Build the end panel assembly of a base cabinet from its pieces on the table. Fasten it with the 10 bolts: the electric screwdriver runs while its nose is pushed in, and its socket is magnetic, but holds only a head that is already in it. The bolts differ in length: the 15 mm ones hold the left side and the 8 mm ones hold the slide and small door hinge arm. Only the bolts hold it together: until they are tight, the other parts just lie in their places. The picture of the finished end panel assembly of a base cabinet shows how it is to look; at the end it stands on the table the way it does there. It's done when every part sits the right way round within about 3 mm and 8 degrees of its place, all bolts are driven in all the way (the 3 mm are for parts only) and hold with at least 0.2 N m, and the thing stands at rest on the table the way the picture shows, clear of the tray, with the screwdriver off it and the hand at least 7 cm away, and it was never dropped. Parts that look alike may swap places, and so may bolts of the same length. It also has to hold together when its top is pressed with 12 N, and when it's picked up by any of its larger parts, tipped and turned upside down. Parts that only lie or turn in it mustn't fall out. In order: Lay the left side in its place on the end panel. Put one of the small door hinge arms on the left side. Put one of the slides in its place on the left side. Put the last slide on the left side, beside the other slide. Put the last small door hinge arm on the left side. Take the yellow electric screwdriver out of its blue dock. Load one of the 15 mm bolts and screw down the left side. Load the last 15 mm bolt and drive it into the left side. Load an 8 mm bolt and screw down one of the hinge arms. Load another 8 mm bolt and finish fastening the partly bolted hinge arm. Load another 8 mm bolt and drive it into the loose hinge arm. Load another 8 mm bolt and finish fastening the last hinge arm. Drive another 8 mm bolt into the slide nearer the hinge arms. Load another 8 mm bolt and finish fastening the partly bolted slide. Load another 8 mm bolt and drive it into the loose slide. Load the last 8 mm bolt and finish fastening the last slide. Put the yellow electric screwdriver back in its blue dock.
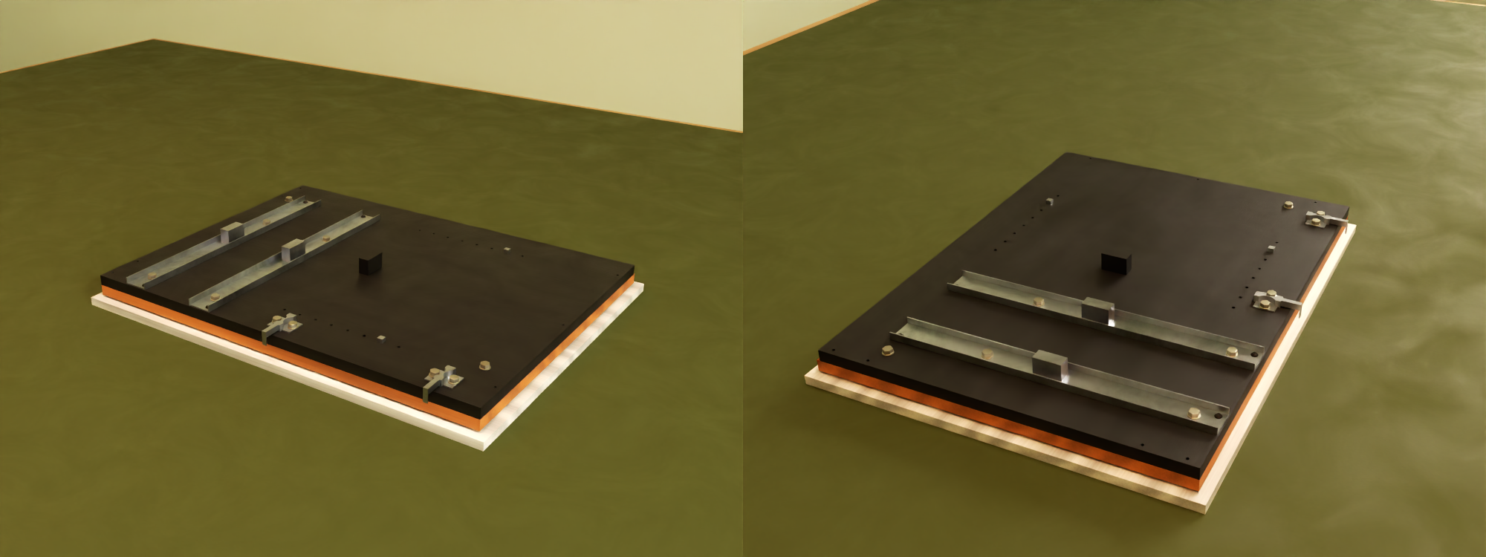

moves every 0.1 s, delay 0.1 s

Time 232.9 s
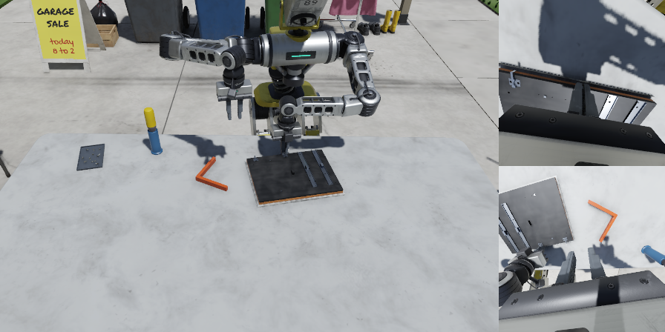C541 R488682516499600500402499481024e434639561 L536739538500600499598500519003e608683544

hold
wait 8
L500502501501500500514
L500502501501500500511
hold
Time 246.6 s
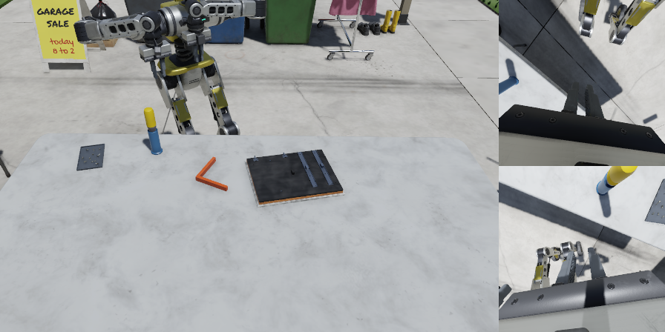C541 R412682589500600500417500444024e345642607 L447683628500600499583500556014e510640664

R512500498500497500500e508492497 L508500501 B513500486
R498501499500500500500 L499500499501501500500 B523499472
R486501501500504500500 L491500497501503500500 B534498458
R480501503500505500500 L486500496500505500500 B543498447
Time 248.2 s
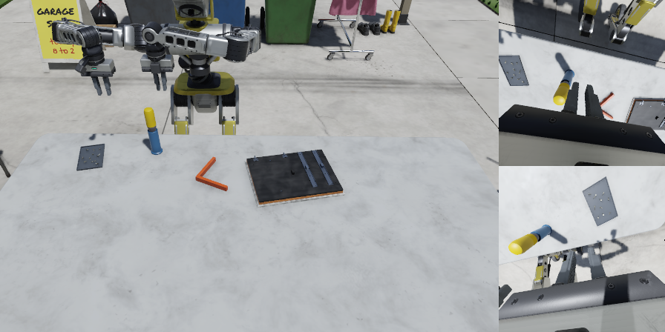C541 R366682554500600500400500503024e321644608 L418684565500600499600500497014e488640560

R516500487500495500500 L513499496500495500500
R512500490500497500500 L510500497500496500500
R506500495499498500500 L505500499500498500500
R502500498 L502500499
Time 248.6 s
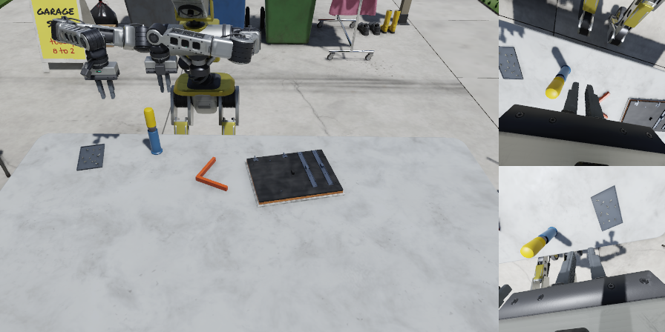C541 R372682548500600501400500496024e325640600 L423684563500600500600500504014e493640558

hold
L500500500
hold
hold
hold
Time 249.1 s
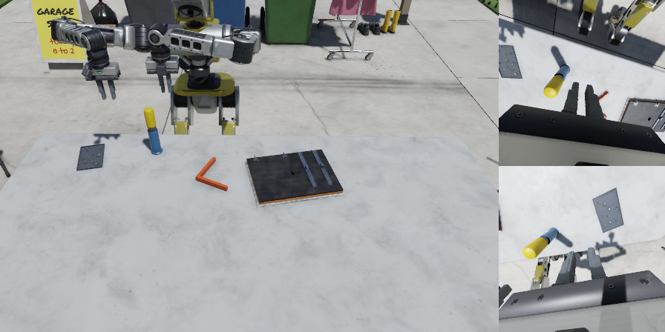C541 R373682547500600500400500496024e325640600 L423684563500600499600500504014e494640558

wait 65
R498502499500497500500 L499500500500503500500
R494504498500492500486 L498500499499508500540
R486511497500483500500 L496499498498519500540
R479518495500473500500 L495499498496530499528
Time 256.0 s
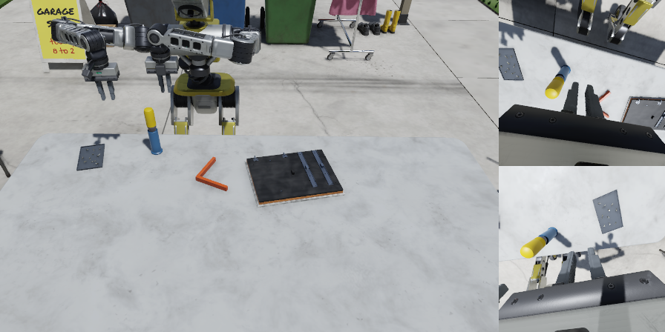C541 R372683547500600500401500490010e324641601 L422684563500600499600500499028e493640558

R473523492500466500500 L494499498496535498500
R470527490500463500500 L494499497496538498500
R470531490500462500500 L493499496495540497500e495492503
R470534491500461501500 L493499496495541496500
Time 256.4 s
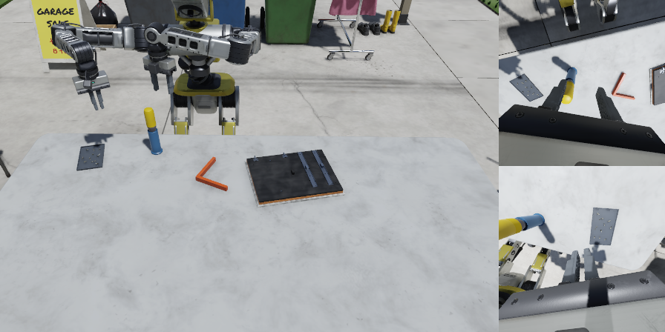C541 R359695543501600500421501439010e321649605 L420683561500600492582496444056e490639558

R469537493500459501500 L493499497495540496500
R469540493500458500500 L493500498496539495500
R469540492500459500500 L493500497495540494500
R470539492500462500500e499506500 L493501496495540494500
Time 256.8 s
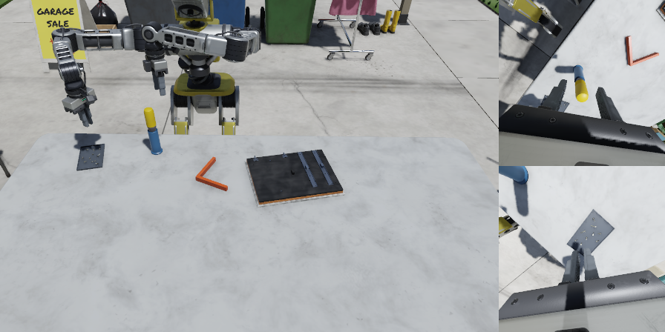C541 R347709540501600501463501407010e320654607 L417683560500599486542487410056e487639559

R474537493499468500500 L493501496495539493500
R479533494499476500500 L494501497495539492500
R487522496500486500500 L494501497495539491500
R494510497500494500500 L494500497495540490500
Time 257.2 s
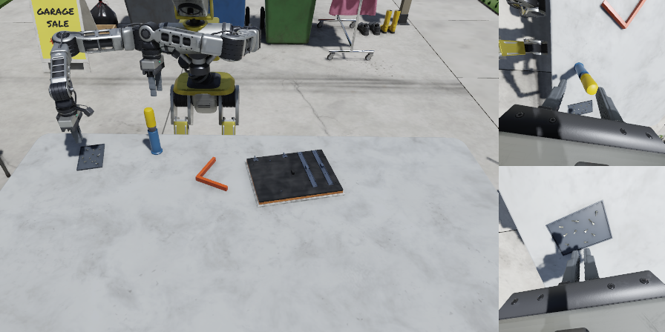C541 R336725537501600501510501401010e320657606 L414683558500598478482478404056e484638559

L494500497496539490500
L495501497496538490500
R500500500 L494501497495538489500
L493502497495539488500
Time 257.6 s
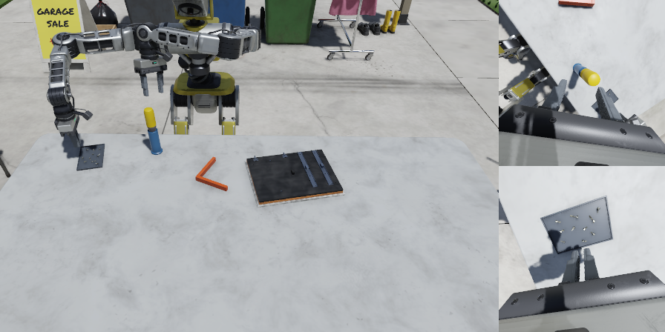C541 R334728537501600501516501401010e320657605 L411683556500596471423481439056e481637561

L492502497495538487500
L493502497495534488500
L494502498496527490500
L495502498497519493500
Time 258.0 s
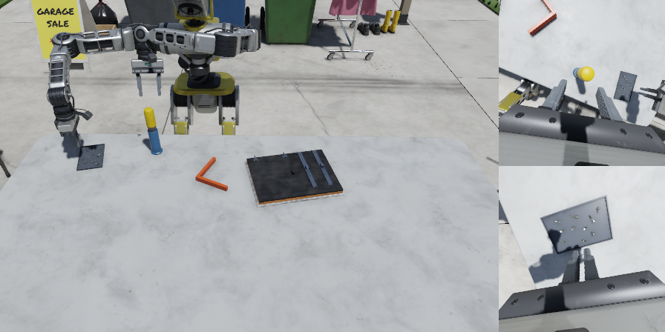C541 R334728537501600501516501401010e320657605 L408684556499594465402493484056e479636562

L496502499499509496500
L498502499500503499500
hold
L500500500
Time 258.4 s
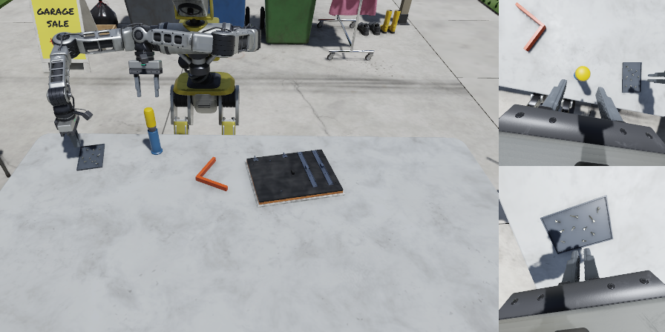C541 R334728537501600501516501401010e320657605 L406685555499593462400500502056e478636562

hold
hold
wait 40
R500500500500503500500 L500503500
R501500500500507500500 L500507499
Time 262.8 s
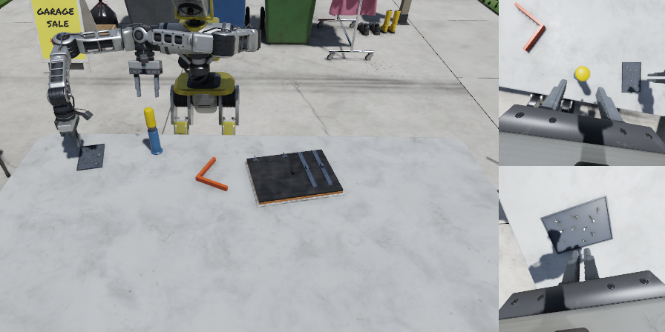C541 R334728537501600501514501401010e320657605 L406685555499593462400500502056e477637562

R504499499500517500500 L500515495
R507499499500529500500 L501524491
R507500499500535500500 L501529489
R507500499500535500500 L500530489
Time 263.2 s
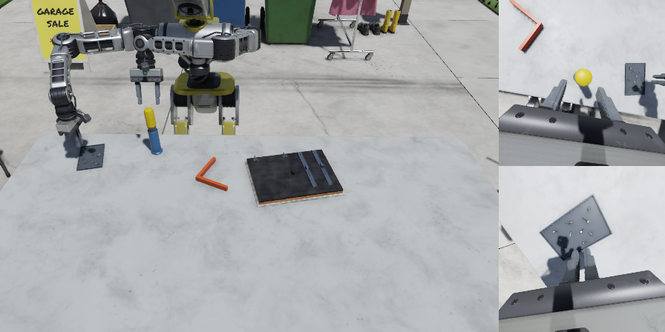C541 R336728536501600501482501402010e320657605 L406693552499593463400500502056e478640561

R507500499500536500500 L499529488
R507500499500538500500 L499528488
R507501498500539500500 L499524490
R508502498500538500500e502497495 L499518492
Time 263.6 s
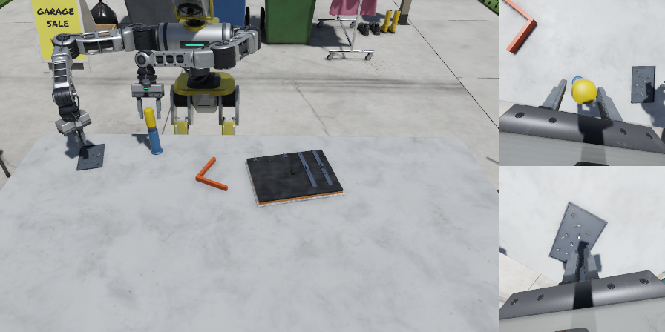C541 R339728535500600500427501431010e320658603 L406707547499593463400500502056e478648559

R508502499500537500500 L499512494
R508502499500536500500 L500507497
R508503499500536500500 L501503499
R508503499500538500500 L501501499500500500460
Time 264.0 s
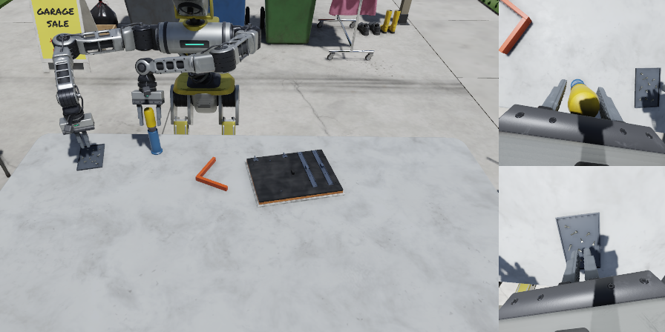C541 R342729535500600500404500474010e321657602 L406711545499593463400500502056e477649559

R508504499500539500500 L500500500500500500460
R508505498500539500500e502498495 L500500500500500500460
R507505498500539500500 L500500500500500500490e499502500
R507505498500538500500e502499495 L500500500500500500490
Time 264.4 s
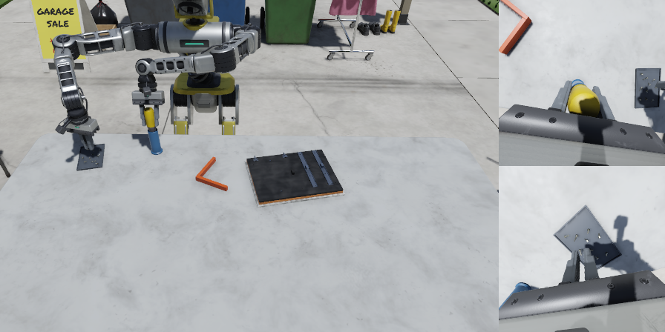C541 R346731534500600500405500532010e322657600 L406711545499593463400499502038e478649559

R508506499500537500500 L500500500500500499490
R509506498500536500500
R508507499500527500500
R507506499500515500500
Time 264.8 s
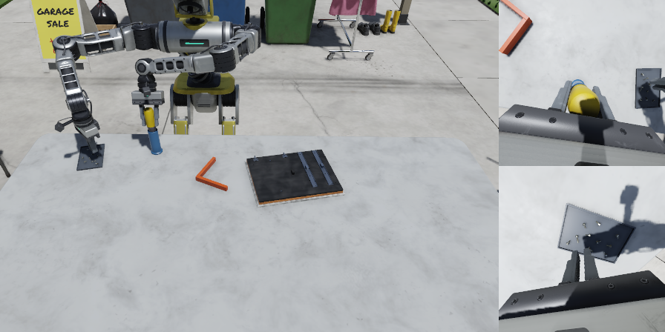C541 R349733534500600500435500576010e323657598 L406711545499593462400500502038e477649559

R506505499500507500500
R504503499
hold
hold
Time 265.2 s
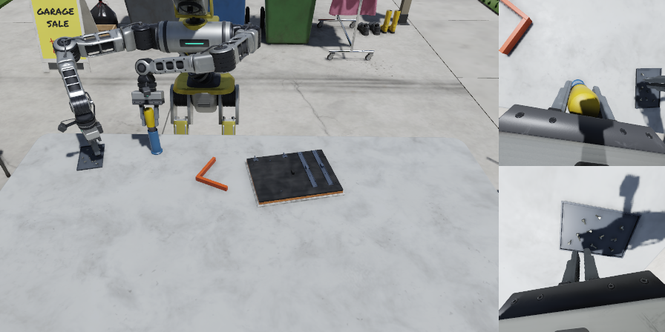C541 R351735533500600500443500582010e324658596 L406711545499593462400500502038e477649559

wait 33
R499503499 L500498500
R497506497500501500500 L500495500
R494510496 L500487501
R492514495500502500500 L501477501
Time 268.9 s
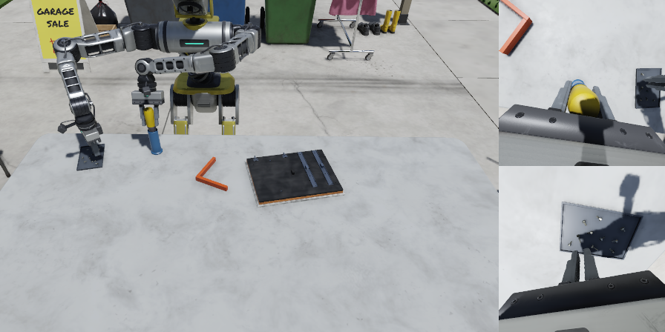C541 R350737532500600500444500583010e324659595 L406710545500593463400500502038e477648559

R494514496 L502470501
R497511498 L502467501
R499507499 L501465501
R499505500 L500463500
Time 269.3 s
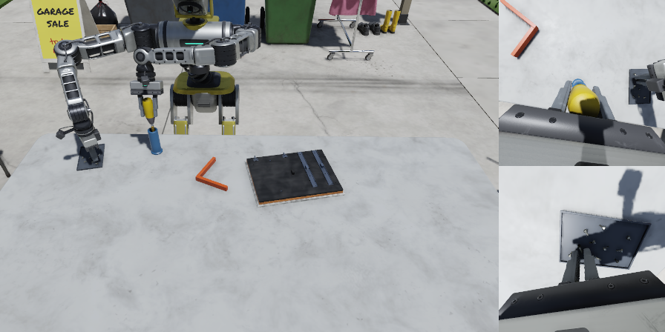C541 R348743531500600500445500583010e325661594 L406697545500593462400500502038e479641560

L499462500
R500501500500500500503 L499462500
R500500500500500500503 L499469500
R500500500500500500495 L500480499
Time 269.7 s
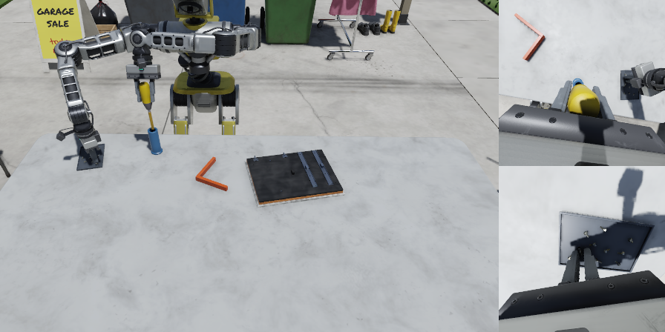C541 R348744531500600501445499583013e325661593 L406680545500593462400500502038e478633562

L501489499
R499500499
R498500498
R498500498
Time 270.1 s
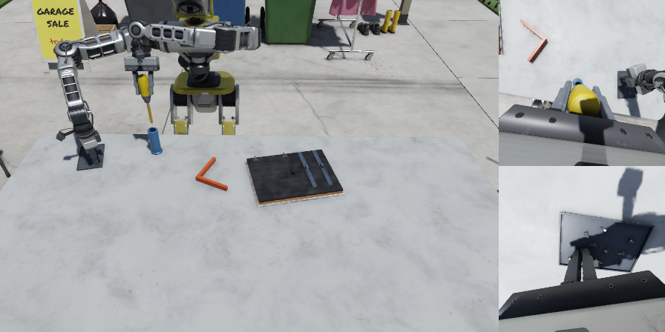C541 R347744531500600501445499583005e325661593 L406677545500593462400500502038e479632563

R498501499
R498501499
R498501499
R499502499
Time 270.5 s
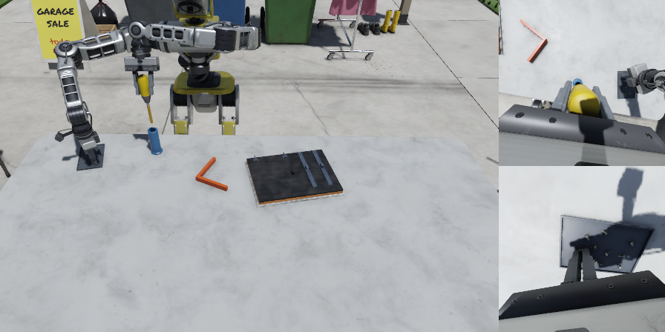C541 R347744530500600501445499583005e325661593 L406677545500593462400500502038e479632563

hold
hold
R500502500500500500495
hold
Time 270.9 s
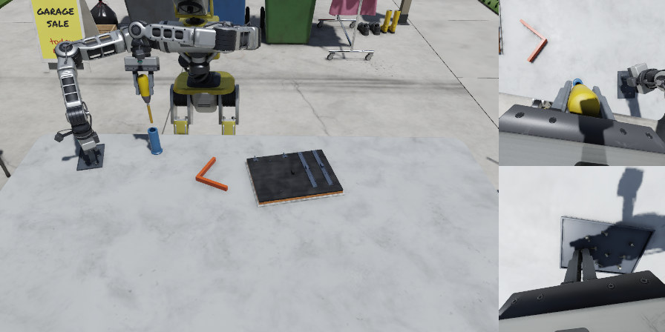C541 R346744530500600500445500583002e325661593 L406677545500593462400500502038e479632563

hold
hold
hold
hold
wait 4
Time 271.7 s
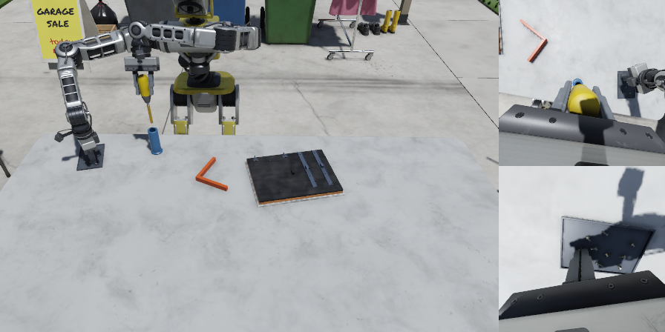C541 R347744530500600500445500583002e325661593 L406677545500593462400500502038e479632563

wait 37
R500501500
R500499501 L500498500500499500500
R501495501 L501497498500497500500
R502487500500497499500 L504496495500493501500
R507482499501492496500 L508496491500490500500
R515483499503483492500 L510497489500489500500
